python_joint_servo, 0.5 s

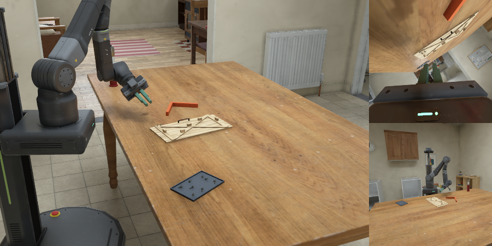R joints -61 55 121 -68 68 28, 389 153 849, 60 -68 -42, 78 39 49, 10. Torso joints 432. Base. Camera 490 -1420 1420, 3 92 -39, 100 -3 0
arm.servo_j([-1.062, 0.954, 2.104, -1.191, 1.180, 0.481])
arm.gripper.move(0.010)
torso.move(0.432)
base.move(0.000, 0.000, 0.000)

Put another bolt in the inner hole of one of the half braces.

arm.servo_j([-0.806, 0.888, 2.075, -1.069, 1.128, 0.637])
